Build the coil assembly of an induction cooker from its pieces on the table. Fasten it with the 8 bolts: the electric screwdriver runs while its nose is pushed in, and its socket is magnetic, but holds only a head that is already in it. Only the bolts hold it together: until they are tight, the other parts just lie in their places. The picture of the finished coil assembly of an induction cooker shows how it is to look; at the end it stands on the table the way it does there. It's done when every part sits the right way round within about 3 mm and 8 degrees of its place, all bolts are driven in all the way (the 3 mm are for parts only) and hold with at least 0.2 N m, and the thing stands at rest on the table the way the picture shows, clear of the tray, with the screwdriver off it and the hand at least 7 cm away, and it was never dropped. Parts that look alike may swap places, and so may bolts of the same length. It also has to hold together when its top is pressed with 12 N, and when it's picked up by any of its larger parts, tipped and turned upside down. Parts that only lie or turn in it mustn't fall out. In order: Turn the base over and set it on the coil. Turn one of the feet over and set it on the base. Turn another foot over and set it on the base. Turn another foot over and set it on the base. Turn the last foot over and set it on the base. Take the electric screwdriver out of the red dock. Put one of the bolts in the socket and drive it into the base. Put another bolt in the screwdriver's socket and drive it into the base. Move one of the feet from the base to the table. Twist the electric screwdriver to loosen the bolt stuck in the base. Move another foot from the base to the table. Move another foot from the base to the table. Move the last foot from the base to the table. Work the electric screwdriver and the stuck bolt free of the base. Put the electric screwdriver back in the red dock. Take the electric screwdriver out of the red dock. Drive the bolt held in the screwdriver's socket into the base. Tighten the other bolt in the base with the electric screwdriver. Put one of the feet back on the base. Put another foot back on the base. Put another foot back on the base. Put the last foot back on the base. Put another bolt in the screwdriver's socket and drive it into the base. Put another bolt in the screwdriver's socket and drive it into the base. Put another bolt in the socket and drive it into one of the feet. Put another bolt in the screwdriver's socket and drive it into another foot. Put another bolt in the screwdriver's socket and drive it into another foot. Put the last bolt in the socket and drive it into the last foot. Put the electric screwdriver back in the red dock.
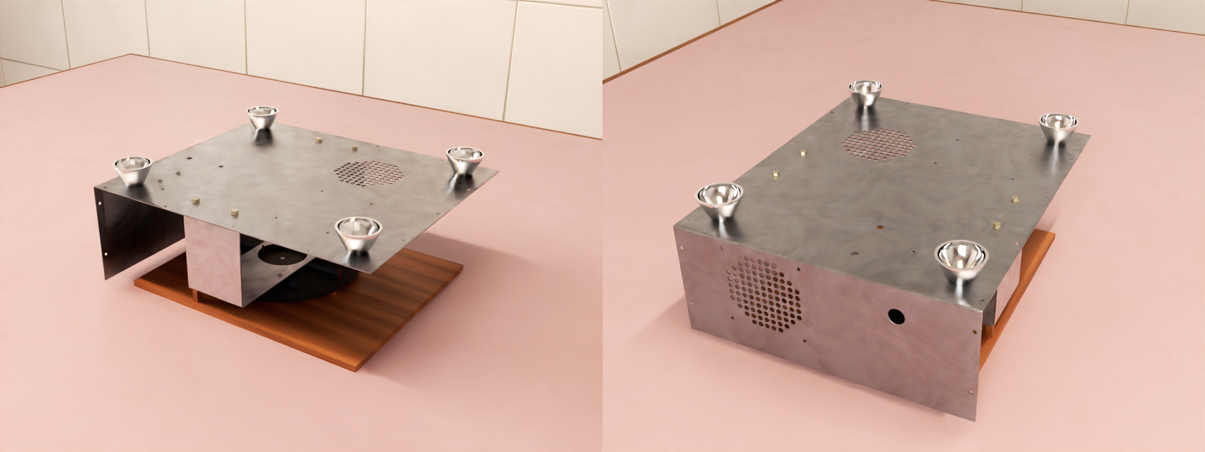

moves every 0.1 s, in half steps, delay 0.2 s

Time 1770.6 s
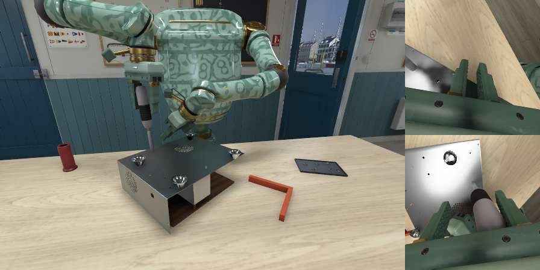C521 R460532382495600499420496560070e397463407 L467561406436571529542501591040e566514425

R494500513 L542486480486508488500
R494498513 L560482469484512484500
R493498511 L573478459480514479500
R493500509 L580478454477516477500
L583476455478518476500
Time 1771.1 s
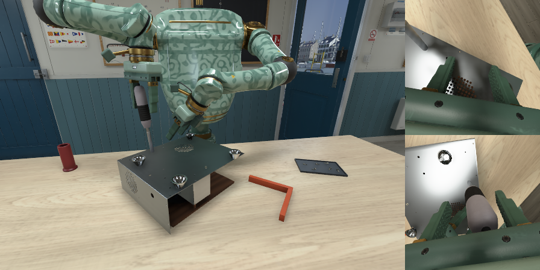C521 R459532385495600499420496560070e394463408 L481557399449583523550507586055e572505421

L585476456480518475500
L583476452480518475500
L582476453480520475500
L583474452482520474500
L583484455484520473500
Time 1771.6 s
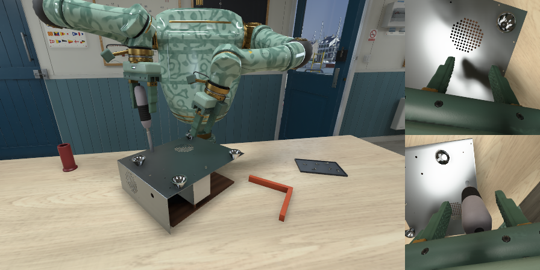C521 R458532386494600499420496560070e394463409 L506550385475596511568509573055e580491418

L585500456483520471500
L572518461485518474500
L556532469489514478500
L534536479494508485500
L515534491
